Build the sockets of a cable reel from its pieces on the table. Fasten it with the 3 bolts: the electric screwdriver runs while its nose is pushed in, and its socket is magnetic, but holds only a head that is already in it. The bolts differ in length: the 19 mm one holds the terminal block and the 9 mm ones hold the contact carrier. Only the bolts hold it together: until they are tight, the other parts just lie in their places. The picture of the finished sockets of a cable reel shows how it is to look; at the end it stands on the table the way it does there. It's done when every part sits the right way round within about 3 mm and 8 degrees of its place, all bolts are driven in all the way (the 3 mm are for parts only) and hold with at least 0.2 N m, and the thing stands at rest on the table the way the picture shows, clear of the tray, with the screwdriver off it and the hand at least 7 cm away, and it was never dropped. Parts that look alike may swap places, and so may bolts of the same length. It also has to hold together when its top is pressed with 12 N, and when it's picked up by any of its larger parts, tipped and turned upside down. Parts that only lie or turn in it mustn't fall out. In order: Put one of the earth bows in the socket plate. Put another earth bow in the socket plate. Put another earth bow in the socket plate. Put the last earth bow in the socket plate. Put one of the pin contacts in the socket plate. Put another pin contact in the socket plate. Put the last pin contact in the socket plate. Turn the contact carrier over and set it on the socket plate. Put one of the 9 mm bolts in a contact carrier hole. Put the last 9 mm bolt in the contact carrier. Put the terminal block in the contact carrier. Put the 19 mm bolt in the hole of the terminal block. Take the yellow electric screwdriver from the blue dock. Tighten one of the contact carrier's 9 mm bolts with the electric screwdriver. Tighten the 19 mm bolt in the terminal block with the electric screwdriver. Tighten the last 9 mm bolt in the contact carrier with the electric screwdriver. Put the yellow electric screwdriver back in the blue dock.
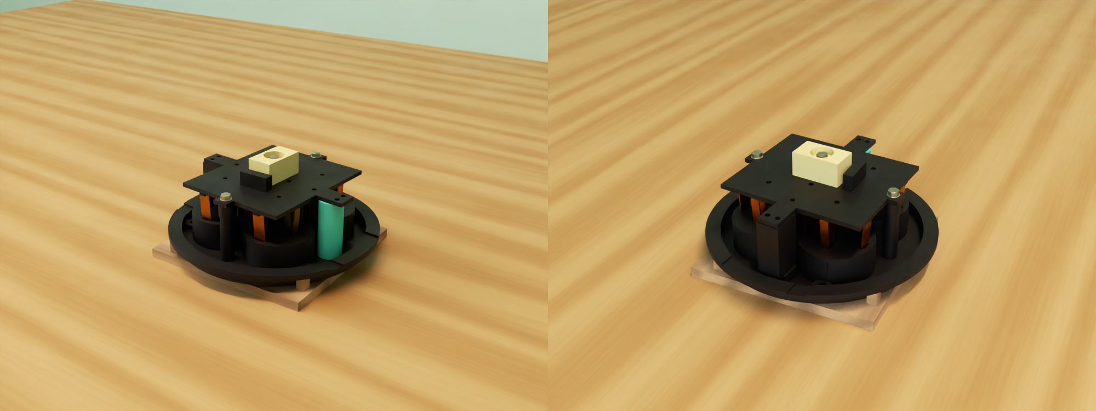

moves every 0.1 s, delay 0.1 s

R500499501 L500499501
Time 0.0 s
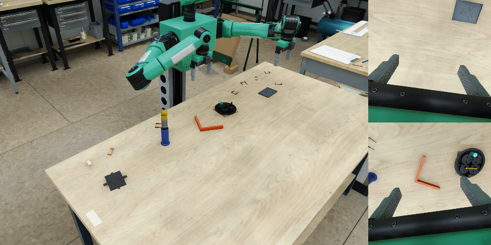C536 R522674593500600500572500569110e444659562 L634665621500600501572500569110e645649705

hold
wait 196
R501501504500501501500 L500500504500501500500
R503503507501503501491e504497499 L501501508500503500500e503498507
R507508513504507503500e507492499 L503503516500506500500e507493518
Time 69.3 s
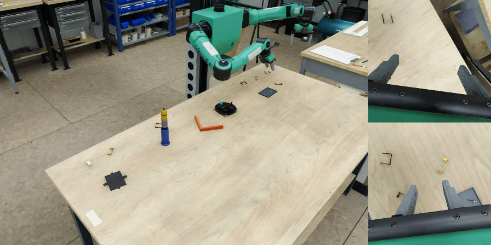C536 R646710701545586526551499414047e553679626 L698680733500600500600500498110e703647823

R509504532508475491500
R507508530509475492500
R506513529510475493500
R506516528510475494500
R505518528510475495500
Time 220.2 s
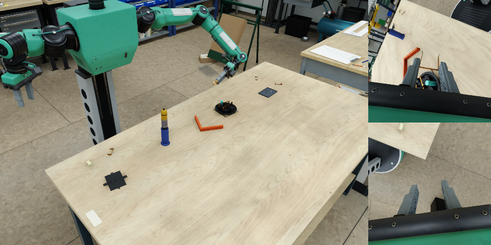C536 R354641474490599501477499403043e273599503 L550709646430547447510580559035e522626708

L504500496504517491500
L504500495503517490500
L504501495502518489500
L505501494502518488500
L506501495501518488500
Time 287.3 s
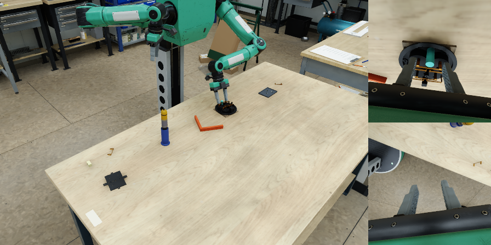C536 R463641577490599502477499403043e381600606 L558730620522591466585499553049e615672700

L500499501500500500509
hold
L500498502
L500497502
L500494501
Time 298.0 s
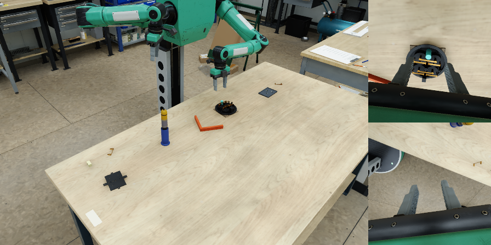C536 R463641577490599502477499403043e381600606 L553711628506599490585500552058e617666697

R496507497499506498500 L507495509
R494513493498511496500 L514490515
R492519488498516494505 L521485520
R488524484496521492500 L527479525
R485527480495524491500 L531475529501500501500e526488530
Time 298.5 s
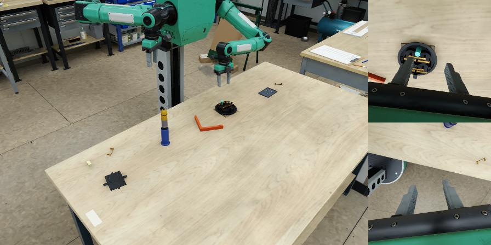C536 R460649572497600501459499409048e378595612 L560706634506599489585500552058e623664702

R483526477494525491500 L533473532
R482524475493526492500 L532474533
R480522474492526493500 L532475532
R479521474491526493505 L533475531
R479521473491526494500 L532475531e522474537
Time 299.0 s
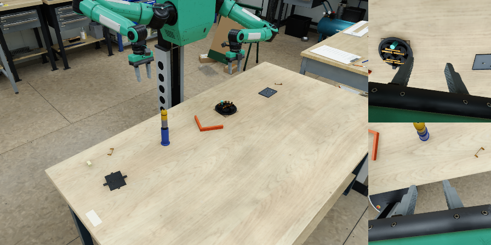C536 R450662559509599487422499438048e374588622 L577693651505599490585501552058e637656720

R479522472491526495500 L532475532501500500500e522468539
R479520470490526496500 L532475531
R477516470489526497500e500504496 L533475531
R475510469489526498500 L533475531
R474505469489526499500 L533475531501500501500
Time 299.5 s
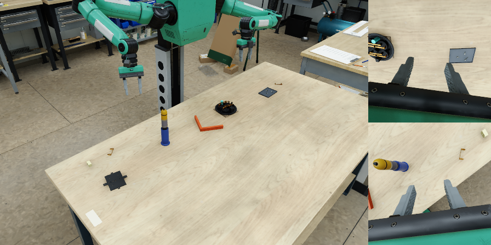C536 R439673543506594467402500481053e374588624 L595679666505599490585501552058e647642742

R472501468489526500504 L534474531
R472499467489526501500 L534472531
R473500468489525502500 L533473531
R475503472490525503500 L532474531
R479509478490524504500 L532474531501500500500
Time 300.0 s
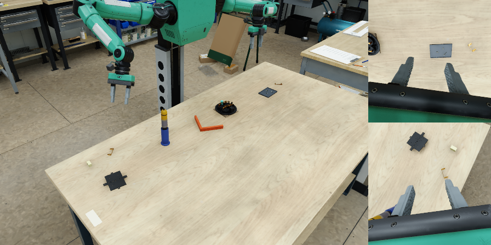C536 R424675525486586451404500527057e375590619 L612666682504599491585501552058e648631768

R484516484491523504500 L532475530
R489523490492521504500 L530477529
R492527495493520505500 L527478527
R493529497493519506500 L524480525
R493530498494519506500 L523482523
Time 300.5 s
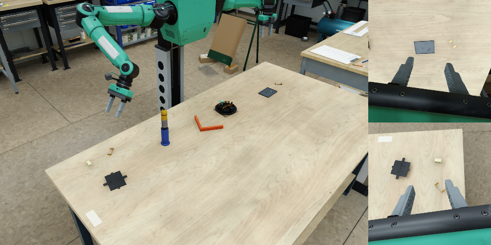C536 R417686518460577450422500562057e380599607 L628653697504600491585501552058e644622789

R494530499494520506500 L522483523
R494529499495520506500 L522483523501499500500
R494530499495519506500 L522483522
R493531499496519507500 L522484520
R494531499496519507500 L519486519
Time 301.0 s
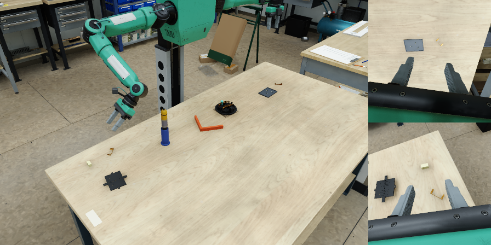C536 R413703517437567461448500586057e390614594 L640644708504600492585501553058e638618801

R495529500497519507504 L515488515
R495530501497520508500 L510491511
R495530501498519508497 L506495508
R495530500498519507500
R495528500499518507500
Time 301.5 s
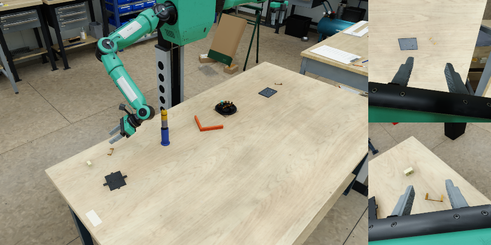C536 R410719517418556485482500598058e404633584 L646640714504600492585501553058e635616806

R497525501499516506500
R498520502499513505500e531525491
R498513502500509504500
R499507502500505502500
R499503502500502501500
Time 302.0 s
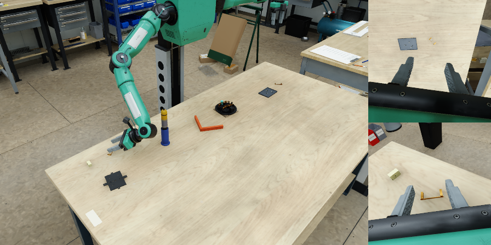C536 R409730517412547505506500600058e420648579 L646640714504600492585500553058e635616806

hold
hold
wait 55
R499501500
R499503500
R500505501
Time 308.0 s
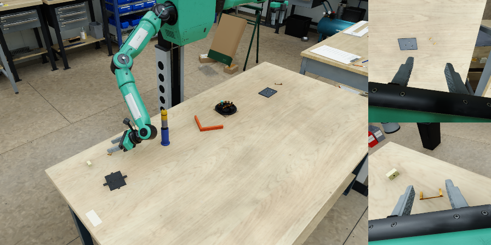C536 R409731517412547506507500600058e422649579 L646640714504600492585501553058e635616806

R501505501
R501504500
R500504500
R499505500
R499505501
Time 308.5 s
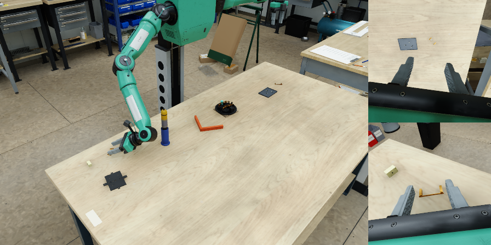C536 R409734516412547506507500600058e424652579 L646640714504600492585501553058e635616806

R499504501
R500504501
R500503500
R500503500
R499502501
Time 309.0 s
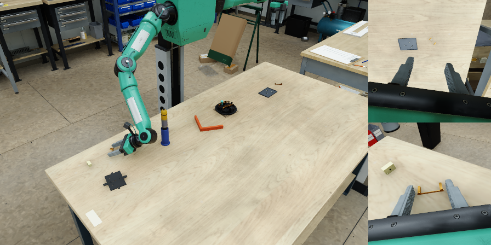C536 R409737516412547506507500600058e425654579 L646640714504600492585501553058e635616806

R500502501
R500499501
hold
hold
hold
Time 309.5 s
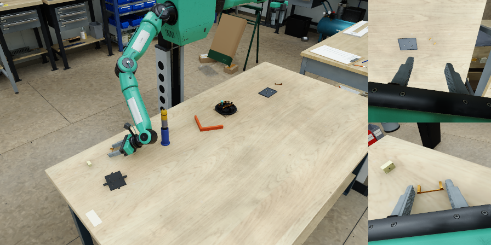C536 R409738516412547506507500600058e426654579 L646640714504600492585501553058e635616806

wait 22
R499499501500500500492
hold
hold
hold
R500499501499500500496
hold
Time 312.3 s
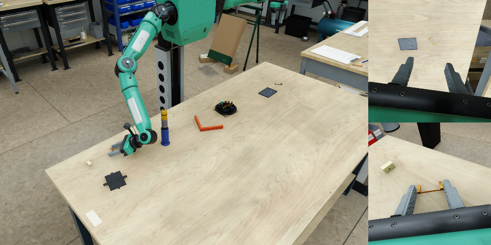C536 R409738516412547506507500600050e426654579 L646640714504600492585501553058e635616806

hold
R500499501500500500490
hold
hold
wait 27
R499497501
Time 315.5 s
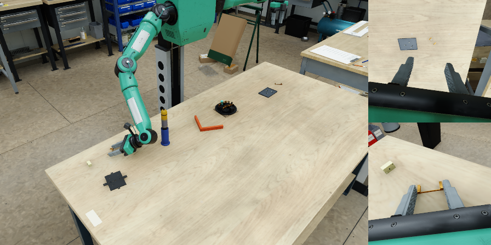C536 R409738516412547506507501600049e426654579 L646640714504600492585501553058e635616806

R498493501
R499486501500499499500
R501479501500498498500
R503470500500496497500
R504463500500493495500
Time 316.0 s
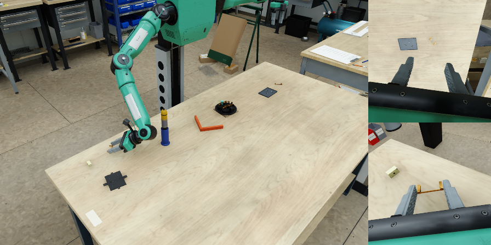C536 R409731516412548504505501600049e421650580 L646640714504600492585501553058e635616806

R505456501500490493500
R506451502500487491500
R507450502501486490500
R508451502502486490500
R510450501503486491500
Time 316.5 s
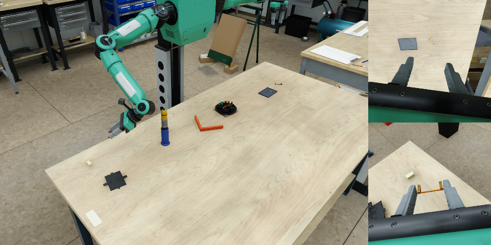C536 R412707517422561486483501599049e403630584 L646640714504600492585500553058e635616806

R510450501503486491500
R510449502503486490500
R510451504503486490500
R515457506504486491500
R521466509505485492500
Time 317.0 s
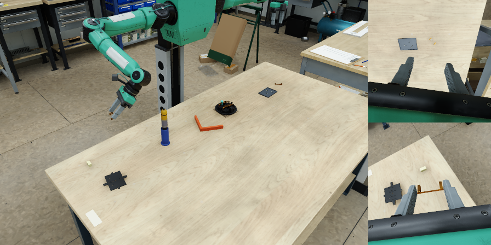C536 R418681518439574471458501591049e389613595 L646640714504600492585501553058e635616806

R530476514505485492500
R537486518505486492500
R544494521506486492500
R547499524507486492500
R550501525507486492500
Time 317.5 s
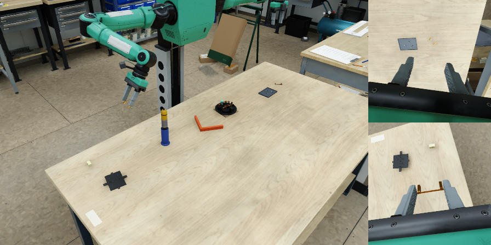C536 R437673526459584465435500576049e385608599 L646640714504600492585501553058e635616806

R550501526507486493500
R550500526508485493500
R551500526508485493500
R550501525508486494500
R550501524508486495500
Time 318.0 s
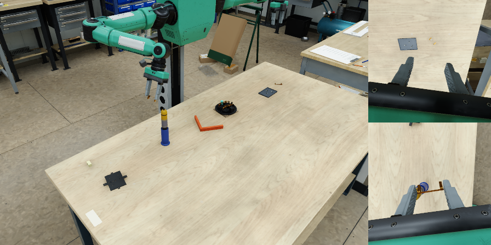C536 R464673539479593469417500556049e390613594 L646640714504600492585501553058e635616806

R549500525509486495500
R547500526509486495500e523515481
R547500526509485496500
R548499526509485496500
R547500527510486497500
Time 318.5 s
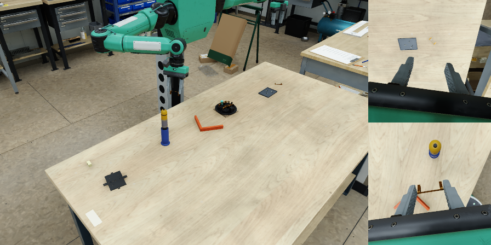C536 R490674552493598481405500532049e401621584 L646640714504600492585501553058e635616806

R546499527510486497500e536516480
R545499527510486498500
R546499527510486498500
R546500527510486499500
R546500527510485500500
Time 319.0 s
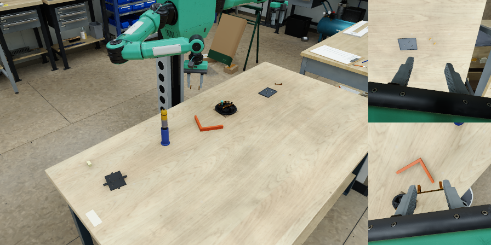C536 R515674567500600499400500507049e421631574 L646640714504600492585501553058e635616806

R544500526509485500500
R542501526509486500500e548511490
R537505523509487501500
R531510520508488501500
R522518515507490501500
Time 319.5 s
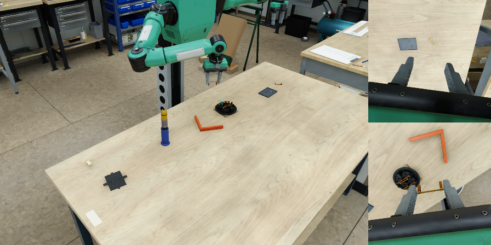C536 R538675579496599515402499481049e446638568 L646640714504600492585501553058e635617806

R515524511506491501500
R509529507505492501500
R506532505505492501500
R504533505505493501500
R505533505505493502500
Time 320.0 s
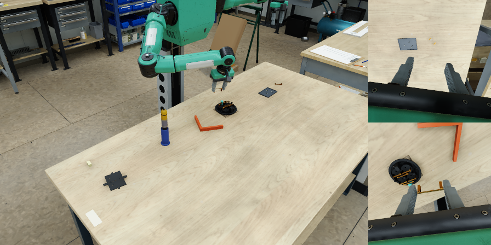C536 R545690584490596525406499465049e457645569 L646640714504600492585501553058e635617806

R506532505504492502500
R506532505504492502500
R505533504504493502500
R504533504504493502500
R504528504504494501500
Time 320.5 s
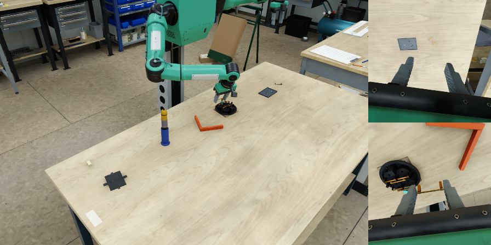C536 R548708587482593531412499452049e464653572 L646640714504600492585501553058e635617806

R503523503503495501500
R502515502502496501500
R500509501
R499503501500499500500
R498500500
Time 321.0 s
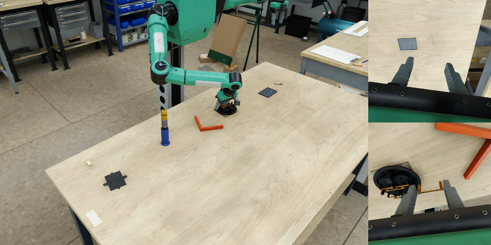C536 R550717588478591534416499446049e469657574 L646640714504600492585501553058e635617806

hold
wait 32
R501500503
R504500506
R509500512
R515501517
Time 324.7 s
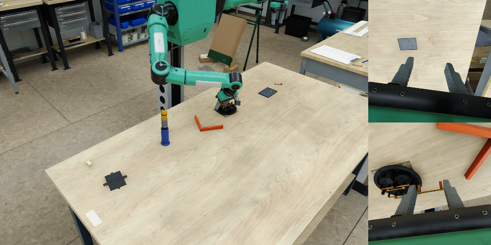C536 R551718589478591534416499446049e470658574 L646640714504600492585501553058e635617806

R519502521
R519502522
R518501522
R518501521
R515501516
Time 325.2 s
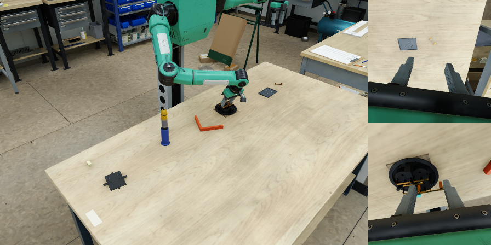C536 R560719599477591533416499446049e480661577 L647640714504600492585501553058e635617806

R511502512
R507503508
R504504505
R502506503
R500508502
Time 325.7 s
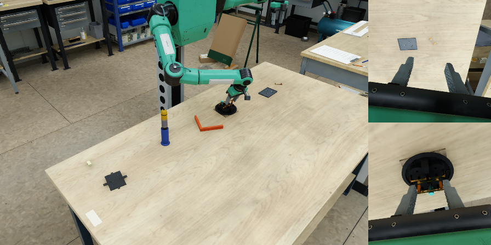C536 R566720605477591534416499446049e486662580 L646640714504600492585501553058e635617806

R499508500
R499508499
R499508500
R498508500
R499508500
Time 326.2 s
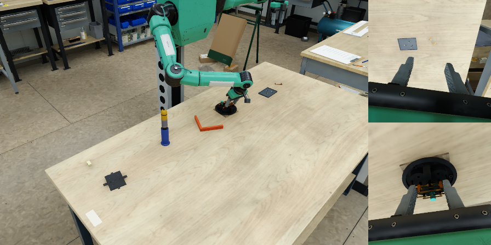C536 R567725606477591534416499446049e486664581 L646640714504600492585501553058e635617806

R499508500
R499506500
R499503500499500500500
R499501500
hold
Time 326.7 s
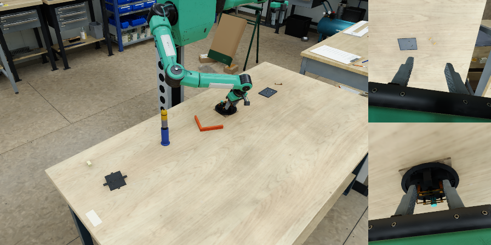C536 R567729606477592533416499446049e487665582 L646640714504600492585501553058e635617806

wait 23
R499500500
hold
R499501500
R499501500
R499501500
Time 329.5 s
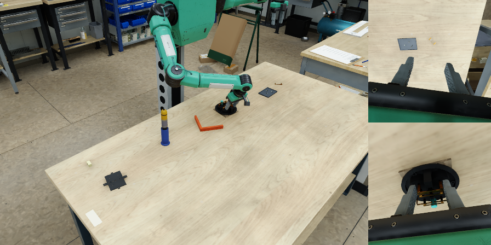C536 R567730605477592533416499446049e487665582 L646640714504600492585501553058e635617806

R499501500
hold
R498500500
R498500500
R499501500
R499499500
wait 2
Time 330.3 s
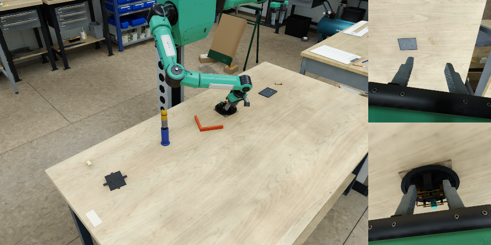C536 R567730605477592533416499446049e487666582 L646640714504600492585501553058e635617806

hold
hold
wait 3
R499499500500500500514
R499499500500500499509
hold
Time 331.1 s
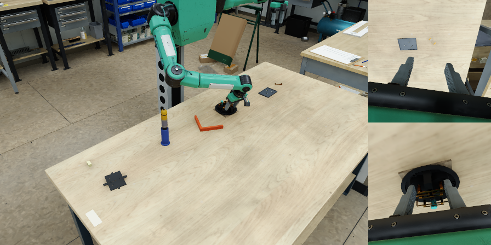C536 R567730605477592533416499446062e487666582 L646640714504600492585501553058e635617806

hold
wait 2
R499498500
R498494500
R498490499
R499487498498500499500
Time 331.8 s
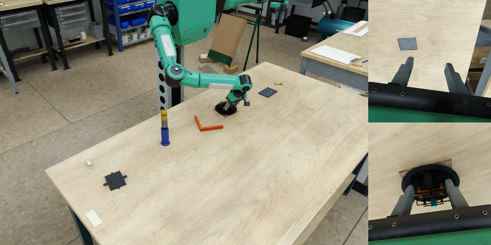C536 R567729605478592533416499446058e486665582 L646640714504600492585501553058e635617806

R501484495496500498500
R504480493493500496500
R505477491491500493500
R506476490489500492500
R506476488489500492500
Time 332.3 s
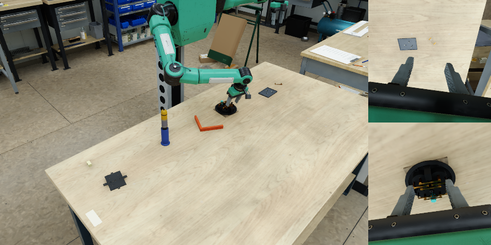C536 R569720602484596524416499446058e485661579 L646640714504600492585501553058e635617806

R505479490491500494500
R503485493494500496500
R501492497497500498500
hold
hold
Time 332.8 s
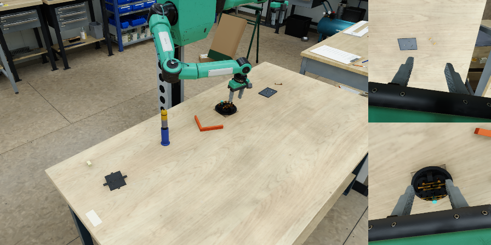C536 R571711598493599510416500446058e483656576 L646640714504600492585501553058e635617806

hold
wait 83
B500502500
B500510500
R499499500 B500522499
B500534499
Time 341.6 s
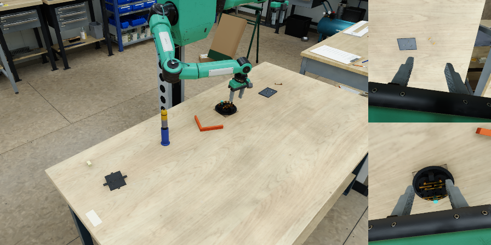C536 R573711599493599511416500446058e484656577 L647639715505600492585500553058e636617807

B500544499
B501553499
B501560499
B500565499
B500567498
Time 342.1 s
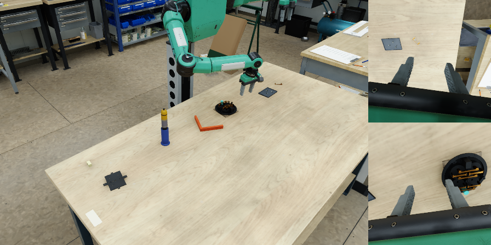C536 R592711618493599511416500446058e501656593 L668640733504600492585500553058e654617823

B501566498
B501563499
B500558499
R498499499500500499500 B500551499
R497499499 B501541499
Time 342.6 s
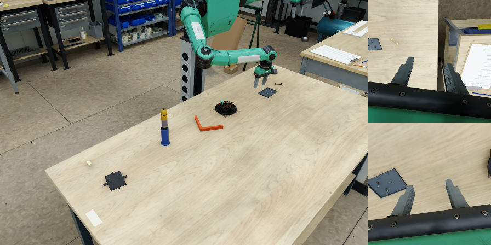C536 R616711640493599510415500447058e525656617 L692640756504600492585501552058e679617845

B501530500
B500519500
hold
hold
hold
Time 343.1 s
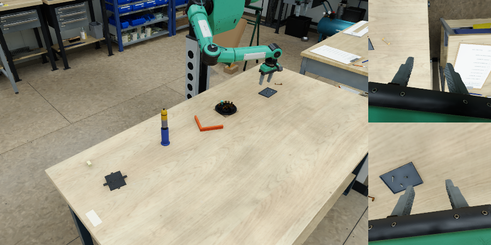C536 R624711648494599510415500447058e534656626 L700640763504600492585501552058e690617854

hold
hold
hold
hold
hold
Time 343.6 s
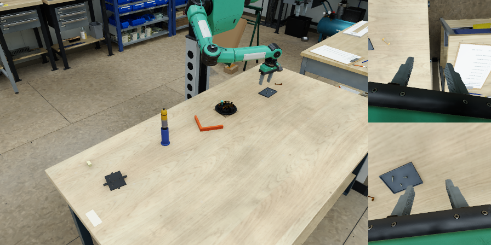C536 R624711648494599510415500447058e535656626 L700640763504600492585501552058e689617855

hold
hold
hold
hold
hold
